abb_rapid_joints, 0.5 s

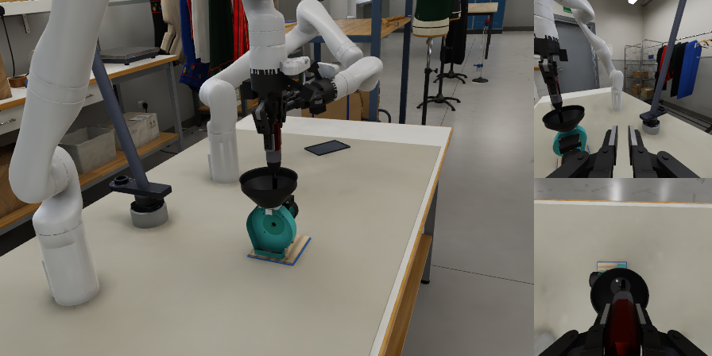R joints 4 29 -53 81 23 81 -55, 426 -59 303, 0 1 -100, 3 -100 -1, 30. L joints -57 64 -62 102 -18 86 120, 334 241 290, -50 -86 -12, -86 51 0, 14. Camera 821 -890 605, -41 82 -39, 90 42 -6
T_ROB_R: MoveAbsJ [4.1,29.2,-52.5,80.6,22.6,81.4,-54.9], vmax, fine, tool0;
T_ROB_R: g_MoveTo 29.9;
T_ROB_L: MoveAbsJ [-57.4,63.5,-62.2,101.6,-18.4,85.9,119.8], vmax, fine, tool0;
T_ROB_L: g_MoveTo 14.0;

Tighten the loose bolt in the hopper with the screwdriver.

T_ROB_R: MoveAbsJ [4.1,29.2,-52.4,81.3,22.7,80.5,-55.1], vmax, fine, tool0;
T_ROB_R: g_MoveTo 0.1;
